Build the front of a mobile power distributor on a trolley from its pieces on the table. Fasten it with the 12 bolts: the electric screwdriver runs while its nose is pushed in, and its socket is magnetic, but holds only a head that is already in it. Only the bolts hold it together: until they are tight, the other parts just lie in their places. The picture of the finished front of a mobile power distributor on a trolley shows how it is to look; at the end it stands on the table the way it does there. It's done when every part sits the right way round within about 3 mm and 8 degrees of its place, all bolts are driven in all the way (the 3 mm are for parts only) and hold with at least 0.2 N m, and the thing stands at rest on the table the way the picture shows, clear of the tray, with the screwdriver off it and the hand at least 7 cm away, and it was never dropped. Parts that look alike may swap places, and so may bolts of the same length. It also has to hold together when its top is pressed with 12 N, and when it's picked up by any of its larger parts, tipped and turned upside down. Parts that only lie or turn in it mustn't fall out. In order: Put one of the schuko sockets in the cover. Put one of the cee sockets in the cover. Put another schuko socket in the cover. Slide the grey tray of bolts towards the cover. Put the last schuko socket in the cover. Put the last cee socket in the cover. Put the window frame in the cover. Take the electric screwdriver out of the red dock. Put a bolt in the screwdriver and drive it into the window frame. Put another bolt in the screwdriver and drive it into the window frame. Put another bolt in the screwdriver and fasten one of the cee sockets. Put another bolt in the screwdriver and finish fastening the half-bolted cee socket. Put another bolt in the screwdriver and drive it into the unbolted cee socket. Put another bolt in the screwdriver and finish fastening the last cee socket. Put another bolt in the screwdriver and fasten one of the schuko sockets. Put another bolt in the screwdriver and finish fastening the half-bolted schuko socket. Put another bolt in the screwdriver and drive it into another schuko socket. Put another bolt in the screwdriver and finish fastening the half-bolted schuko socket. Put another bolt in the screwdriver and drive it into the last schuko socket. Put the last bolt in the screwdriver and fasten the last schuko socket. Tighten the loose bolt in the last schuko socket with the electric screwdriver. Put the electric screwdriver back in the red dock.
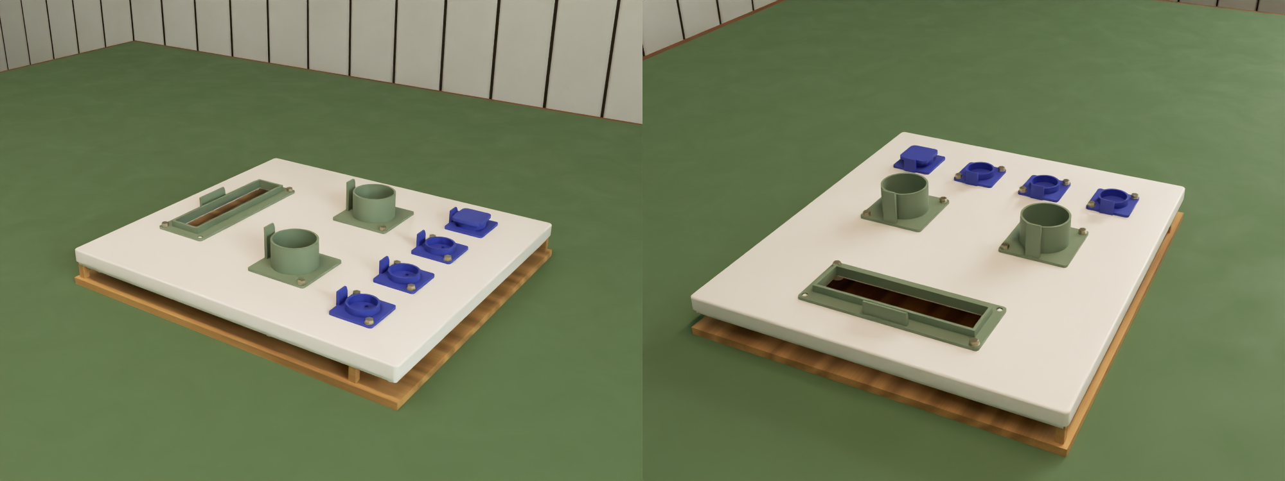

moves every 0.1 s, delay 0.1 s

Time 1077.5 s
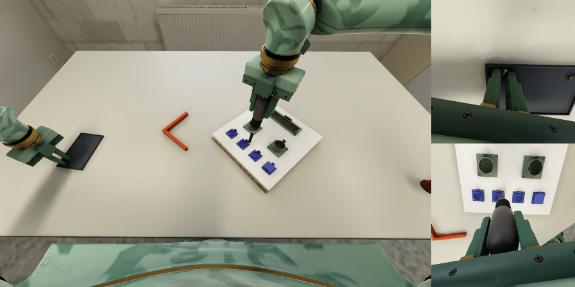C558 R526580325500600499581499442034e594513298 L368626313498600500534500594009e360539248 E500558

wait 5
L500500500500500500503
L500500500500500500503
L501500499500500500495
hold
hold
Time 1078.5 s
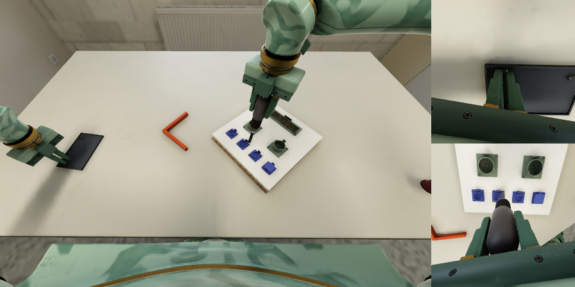C558 R526580325500600499581499442034e594513298 L368626313498600500534500594004e360539248 E500558

hold
L499500500
hold
L498500500
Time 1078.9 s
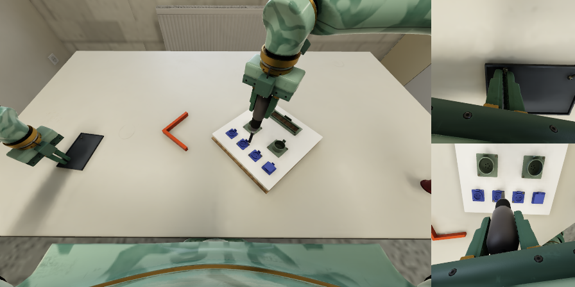C558 R526580325500600499581499442034e594513298 L368626313498600500534500594004e360539248 E500558

hold
L499501500500500500495
hold
hold
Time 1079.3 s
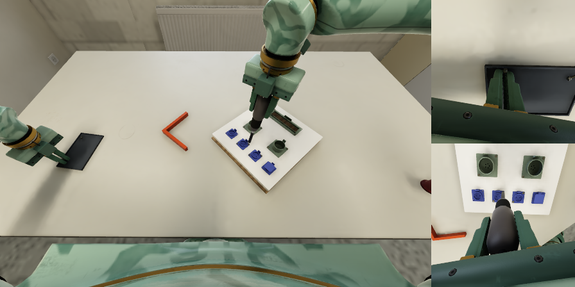C558 R526580325500600499581499442034e594513298 L367627313498600500534500594004e360539249 E500558

hold
hold
hold
hold
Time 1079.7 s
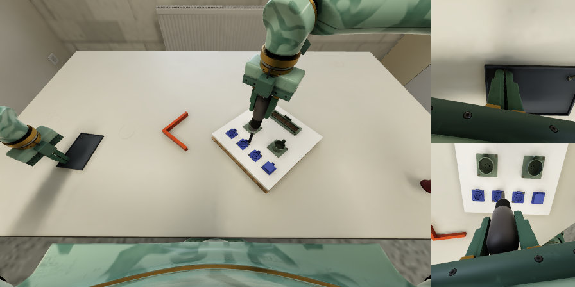C558 R526580325500600499581499442034e594513298 L367626314498600500534500594001e360539249 E500558

hold
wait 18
L501497500500501500500
L504488499500504499500
L510477499499509497500
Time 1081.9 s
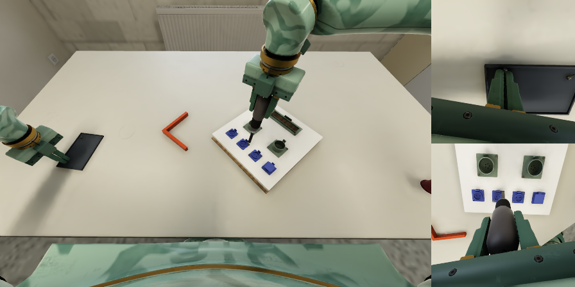C558 R526580325500600499581499442034e594513298 L368624313499600500537500593001e360538247 E500558

L518468499497514494500
L526463499496520492500
L533461498496526489500
L538463498497531486500
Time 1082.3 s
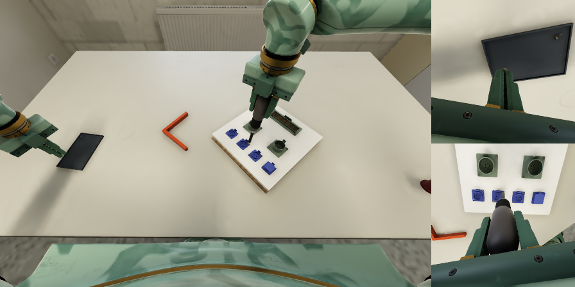C558 R526580325500600499581499442034e594513298 L378609312509599495562499579001e360536247 E500558

L542469498497535484500
L545478498499537482500
L548487499501538480500
L550493500502539478500
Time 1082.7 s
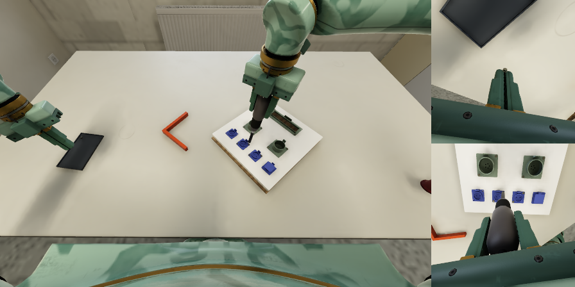C558 R526580325500600499581499442034e594513298 L396599309528595483591480536001e361536253 E500558

L550495504505539475500e509501528
R498495499 L549496507507538473500
R495488498 L549497509509536473500
R489481496 L550497509511534472500
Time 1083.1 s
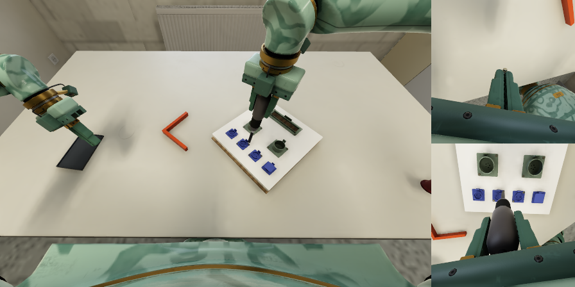C558 R525578325500600499581499442034e593512298 L414597311548582469582446481001e366537265 E500558

R481476493 L551496508513533470500
R471474489 L552496506515531468500
R463476487 L554497504516529467500
R457480485 L554497501518527466500
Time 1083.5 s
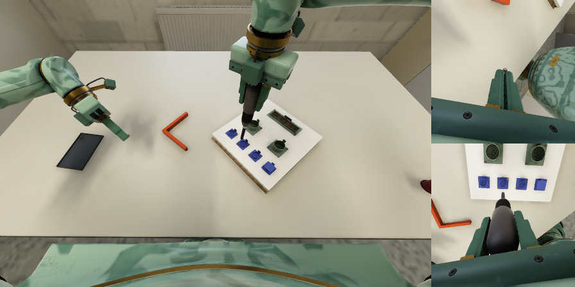C558 R514568321500600499581499442034e584506300 L434597314564564457532427439001e374543277 E500558

R455483483 L554497498520524465500
R454483482 L554499495521521464500e519522516
R454482482 L552502492521519464500
R456483484 L549506489522517464500
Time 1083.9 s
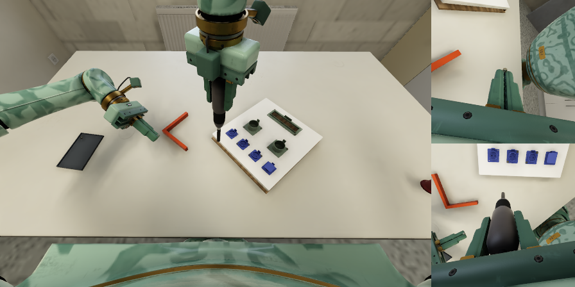C558 R494562314501600499581499442034e566502302 L457599313576541449473448419001e382553285 E500558

R461485486 L545509486522514465500
R469490488 L539510486520511469500
R478497492 L531509488516507475500
R487502495 L521507491511504482500
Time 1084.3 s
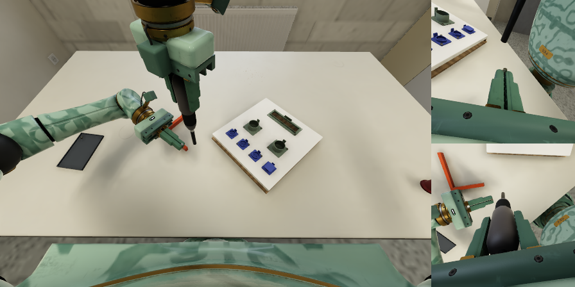C558 R480558309500600499581499442034e553500302 L474604309580520444444492417001e391566286 E500558

R494506497500500500500 L509503495505502491500
R498506499
hold
hold
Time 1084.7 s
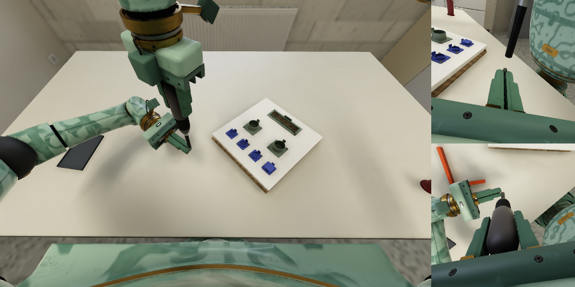C558 R478560308500600499581499442034e551501302 L477605308581516443443500418001e392568286 E500558

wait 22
R500499499
R500500499
R499501500
R498503501
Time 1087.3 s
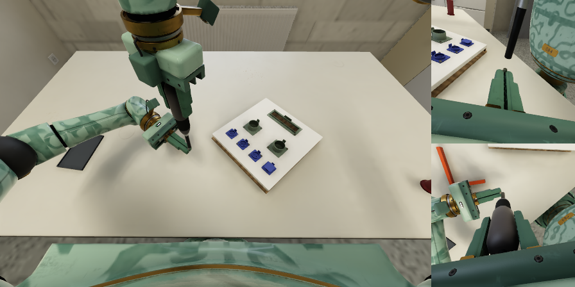C558 R478561309500600499581499442034e551501302 L477605308581516443443500418001e392568286 E500558

R498504501
R498504500
R498503500
R499502500
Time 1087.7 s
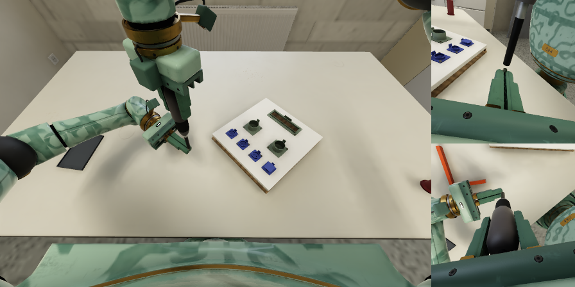C558 R477563309500600499581499442034e550503303 L477605308581516443443500418001e392568286 E500558

R499502500
R500502500
R500502500
R500501500
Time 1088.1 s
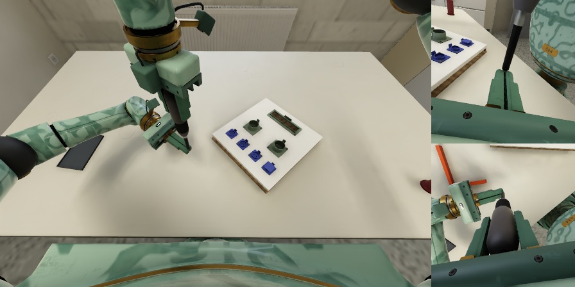C558 R477565309500600499581499442034e550504303 L477606308581517443443500418001e392568286 E500558

R500502499
R500503498
R500504498
R501504499
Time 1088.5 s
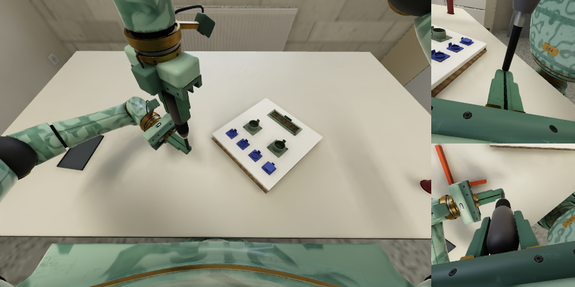C558 R477565309500600499581499442034e550504303 L477606308581517443443500418001e392568286 E500558

hold
R501503500
hold
R500502500
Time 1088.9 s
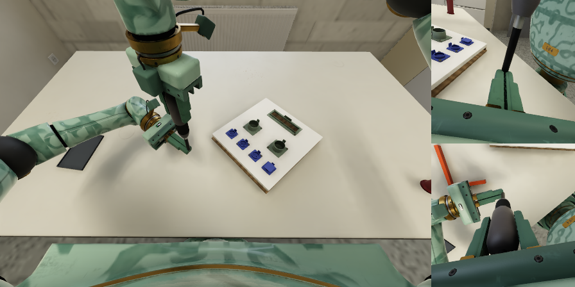C558 R477566309500600499581499442034e550504304 L477606308581517443443500418001e392568286 E500558

R500501500
R500499499
R500496499
hold
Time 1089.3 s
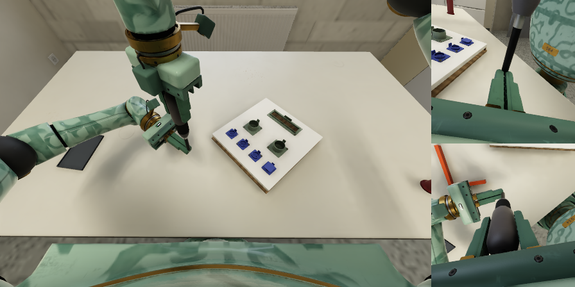C558 R477565309501600499581499442034e550504303 L477605308581517443442500418001e392568286 E500558

R500499499
hold
hold
hold
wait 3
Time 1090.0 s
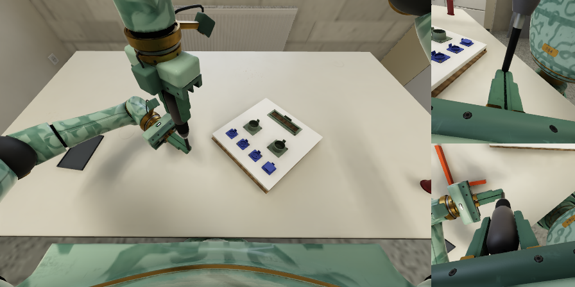C558 R477565309501600499581499442034e550504303 L477605308581517443443500418001e392568286 E500558

hold
hold
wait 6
L501499499500500500521
hold
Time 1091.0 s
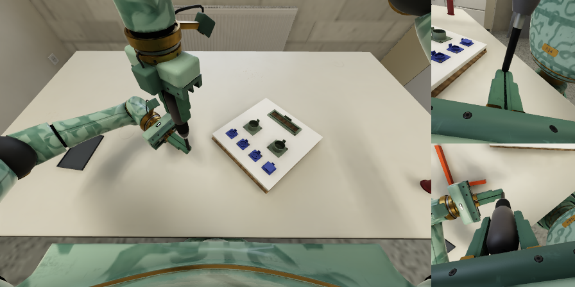C558 R477565309501600499581499442034e550504303 L477605308581517443443500418002e392568286 E500558

hold
hold
hold
hold
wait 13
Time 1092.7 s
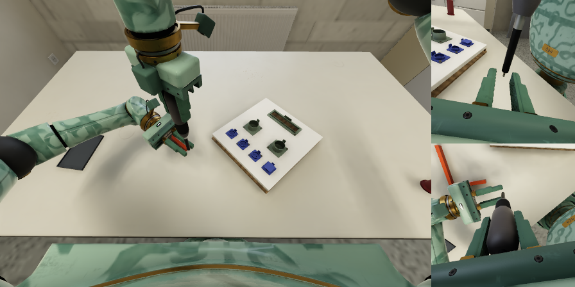C558 R477565309500600499581499442034e550504303 L477605308581516443443500418022e392568286 E500558

hold
hold
hold
hold
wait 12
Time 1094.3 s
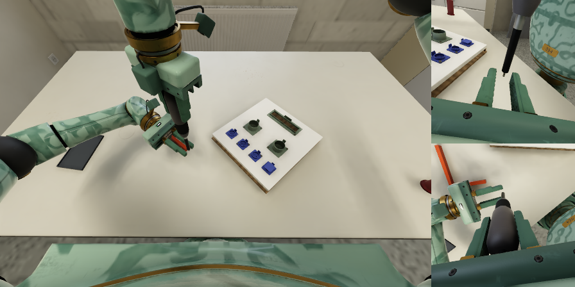C558 R477565309500600499581499442034e550504303 L477605308581516443443500418022e392568286 E500558

hold
hold
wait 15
R500497499
R500494499
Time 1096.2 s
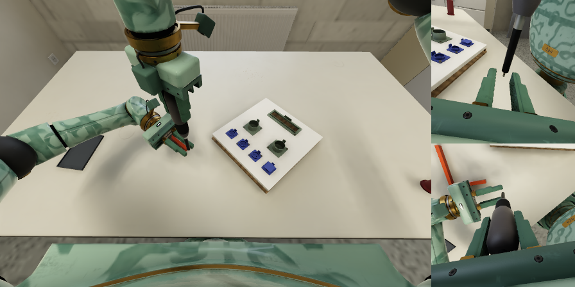C558 R477565309500600499581499442034e550504303 L477605308581516443443500418022e392568286 E500558

R501491500
R502489501
R507491506
R513494511
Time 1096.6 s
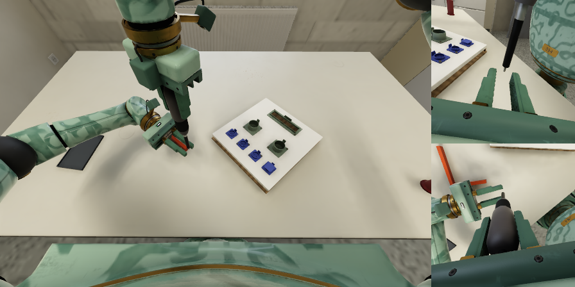C558 R477562310500600499581499442034e551502303 L477605308581516443443500418022e392568286 E500558

R520498518 L500500500
R526501524
R531504528 L499499501500500501500
R533505530 L498499503500499502493
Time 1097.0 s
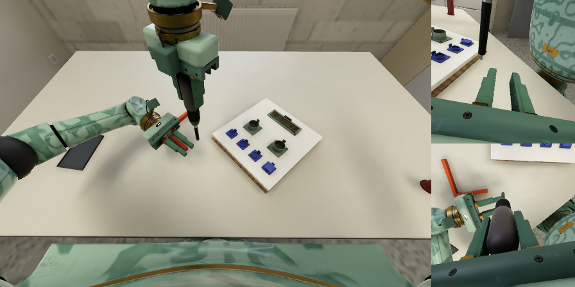C558 R487562319500600499581499442034e560503303 L477605308581517443443500418022e392568286 E500558

R534508530 L503500505501496505500
R532512530 L511501505502493508500
R528518525 L524502504503488512500
R522522520 L536504502504484516500
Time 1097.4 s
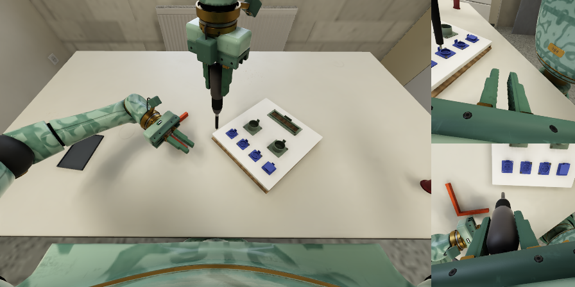C558 R501567332500600499581499442034e569506304 L480606311583525450449496414015e391566286 E500558

R516523513 L544504501505480517500
R510522508 L548504501505477516500e505489511
R505517504 L546505501504477512500
R502510501 L539506502504479508500
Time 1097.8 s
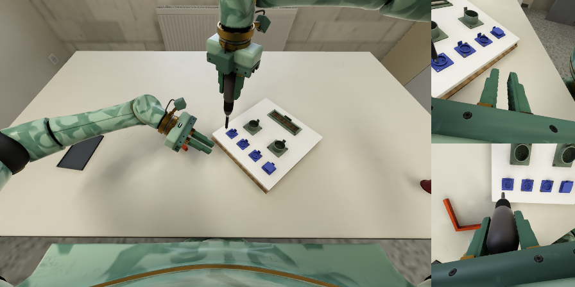C558 R507577337501600499581499442034e572512305 L498608311585548477478493403015e393563290 E500558

R500506499 L534506501504481506500
R499503498 L531510500504483505500e521500513
L530514500504484504500
L524516501503486503500
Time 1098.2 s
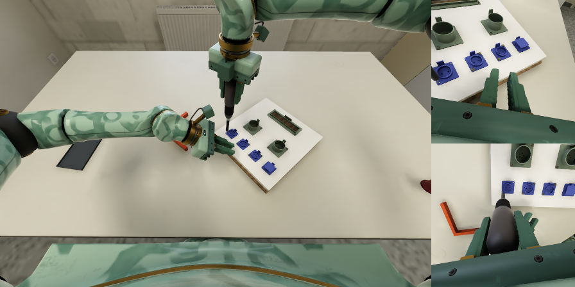C558 R507580338501600499581499442034e572513306 L513612311583556503505497400015e402563296 E500558

L515516500502491501500
L507515500501495500500
L502513499
L500509499
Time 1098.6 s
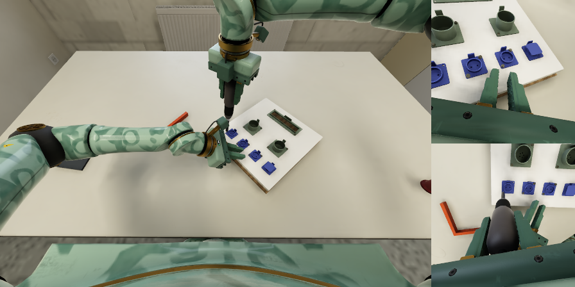C558 R507580337500600499581499442034e572513306 L519619311581557513516499401015e406571293 E500558

L500506499
hold
L499502499500500501500
hold
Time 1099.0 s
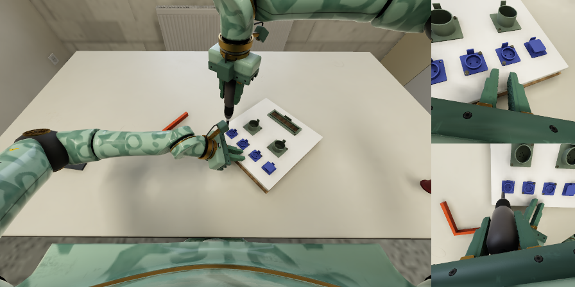C558 R507580338500600499581499442034e572513306 L519620311581557514517500401015e406572293 E500558

hold
hold
hold
hold
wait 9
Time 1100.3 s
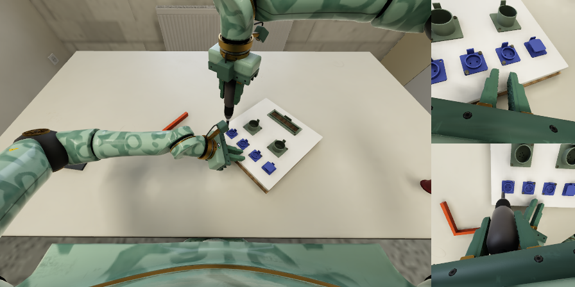C558 R507580338500600499581499442034e572513306 L519620311581557514517500401015e406572293 E500558

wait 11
R500500500
R500502500
R500503500
R500502499
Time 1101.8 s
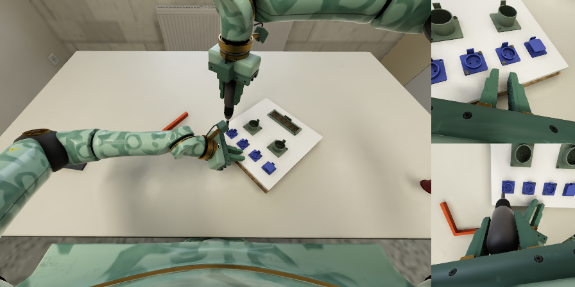C558 R507581338500600499581499442034e572514306 L519620311581557514517500401015e406572293 E500558

R500501499
hold
hold
hold
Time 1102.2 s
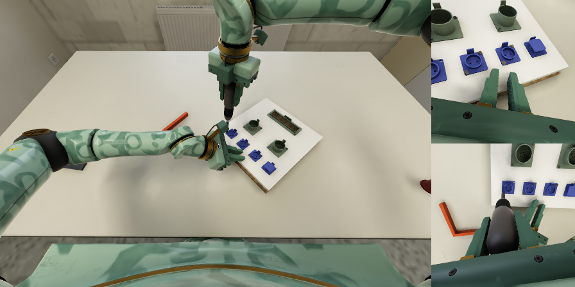C558 R507582338500600499581499442034e572514306 L519620311581557514517500401015e406572293 E500558

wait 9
R501499500
hold
R500500500
R500500499
R500501499
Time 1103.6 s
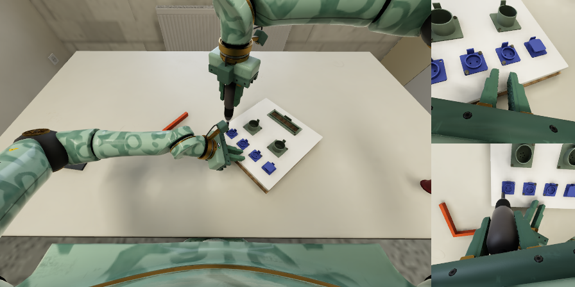C558 R507582338500600499581499442034e572514306 L519620311581557514517500401015e406572293 E500558

hold
R501500500
hold
hold
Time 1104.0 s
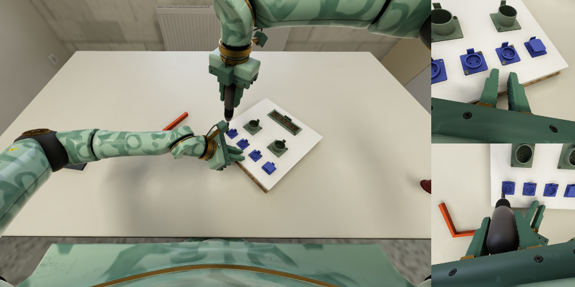C558 R507583338500600499581499442034e573515306 L519620311581557514517500401015e406572293 E500558

R500499499
hold
hold
hold
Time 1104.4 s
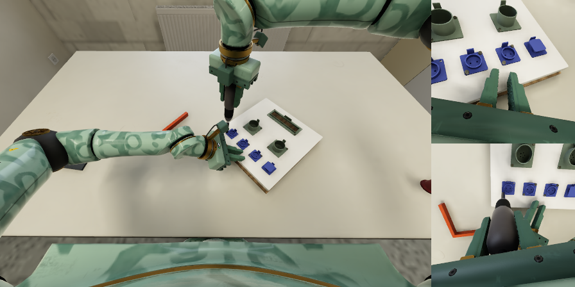C558 R507583338500600499581499442034e573515306 L519620311581557514517500401015e406572293 E500558

hold
hold
hold
R499498499
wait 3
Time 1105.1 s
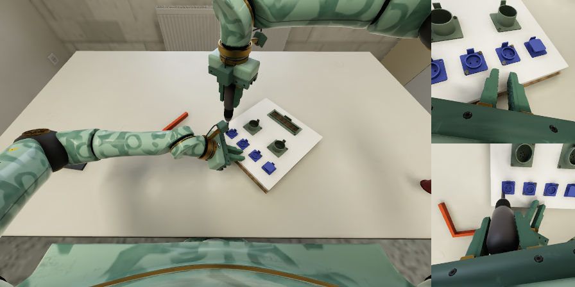C558 R507583338500600499581499442034e572515306 L519620311581557514517500401015e406572293 E500558

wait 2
R500500500
R500501500
R500501499
R500502499501500501500
R500503500
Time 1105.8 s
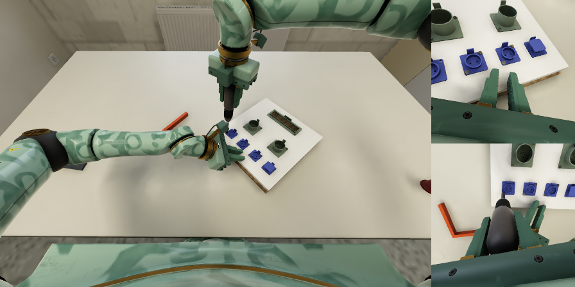C558 R507584338500600500581500442034e573515306 L519620311581557514517500401015e406572293 E500558

R499503501
R498505501
R499505500
hold
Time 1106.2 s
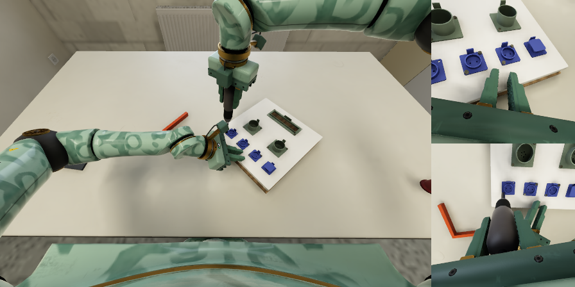C558 R507585338501600499581499442034e572516307 L519620311581557514517500401015e406572293 E500558

hold
R500503500
R501503500
hold
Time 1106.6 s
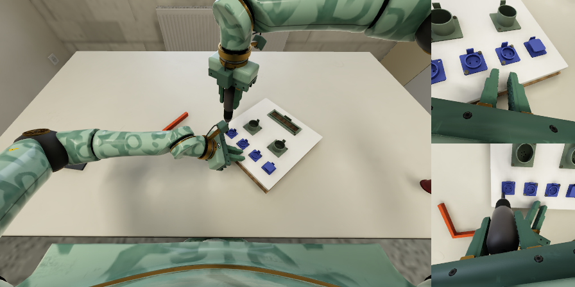C558 R507585338500600500581500442034e573516306 L519620311581557514517500401015e406572293 E500558

R500503501
hold
hold
hold
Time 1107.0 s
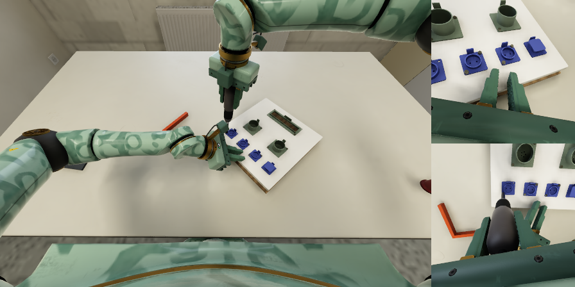C558 R507585338500600499581500442034e573516306 L519620311581557514517500401015e406572293 E500558

R500501500
R500499500
R499499500
hold
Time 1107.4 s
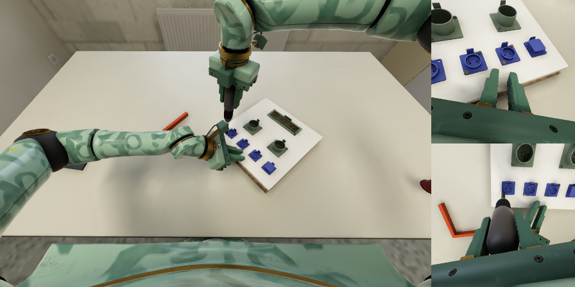C558 R507584338500600499581500442034e573516306 L519620311581557514517500401015e406572293 E500558

hold
hold
hold
hold
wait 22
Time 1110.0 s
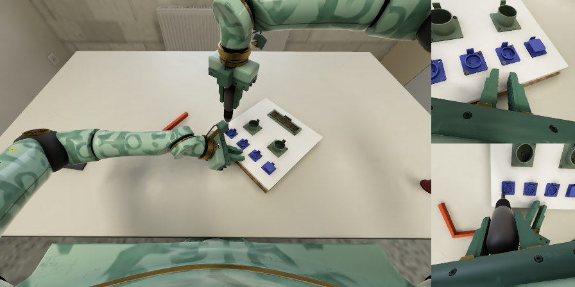C558 R507584338500600499581500442034e572515306 L519620311581557514517500401015e406572293 E500558

hold
hold
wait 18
R500500500
R500499500
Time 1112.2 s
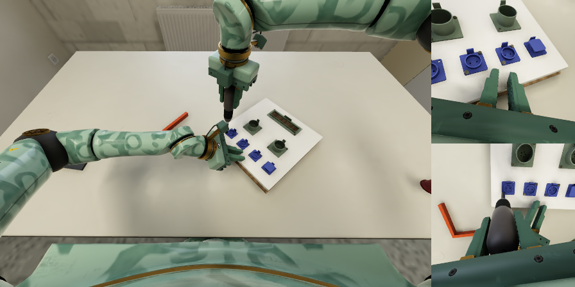C558 R507584338500600500581500442034e572515306 L519620311581557514517500401015e406572293 E500558

R500496500 L500503500
R499493500500500500500
R499489500
R500489499 L499502499
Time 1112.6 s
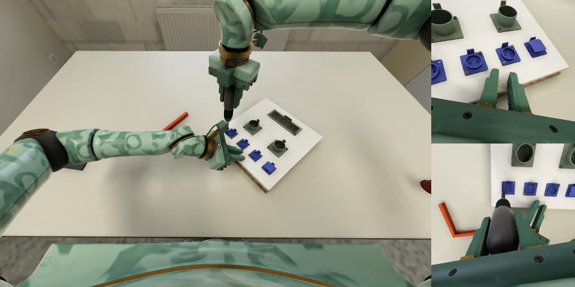C558 R507582338500600499581500442034e572514306 L519620311581557514517500401015e406572293 E500558

R501489499 L497500499
R500490500 L493495499499499501500
R499492500 L489488498498499501496
R499495499 L482481500494496501500
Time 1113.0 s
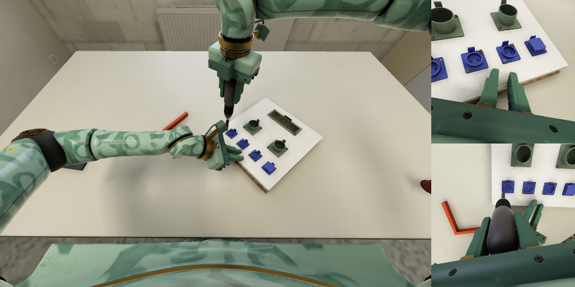C558 R507579338500600499581500442034e572512305 L516619311581557514517499402013e403570293 E500558

L474477501488491501500
L466475504481485501500e473481493
L460476507474479502500
L456479509469474503500
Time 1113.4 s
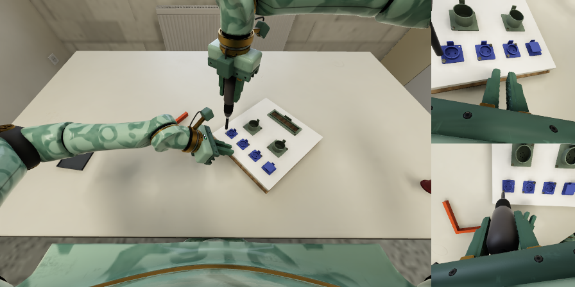C558 R507578338500600499581500442034e572512305 L504608311577562514534479408011e392562289 E500558

L453484508467471503500
L451489508466469503500
L451494509467467503500e476484482
L450499510468466504500
